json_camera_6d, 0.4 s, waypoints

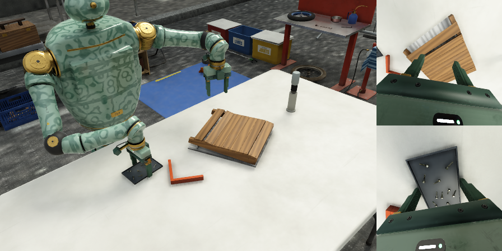R -195 179 1312, 7 82 57, -69 -38 62, 96. L 129 -152 1389, 5 82 57, 96 -21 21, 70. Base. Camera 893, -6 -82 -57
{"right": {"position": [-0.195, 0.179, 1.312], "rotation": [-0.720, 0.437, -0.539, -0.690, -0.378, 0.617], "gripper": 0.096}, "left": {"position": [0.129, -0.152, 1.389], "rotation": [-0.289, -0.533, 0.795, 0.956, -0.206, 0.210], "gripper": 0.070}, "base": [0.000, 0.000, 0.000]}

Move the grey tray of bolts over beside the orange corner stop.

{"right": {"position": [-0.194, 0.179, 1.313], "rotation": [-0.721, 0.432, -0.542, -0.691, -0.384, 0.613], "gripper": 0.110}, "left": {"position": [0.191, -0.203, 1.430], "rotation": [-0.884, -0.228, 0.409, 0.466, -0.522, 0.714], "gripper": 0.070}, "base": [0.000, 0.000, 0.000]}
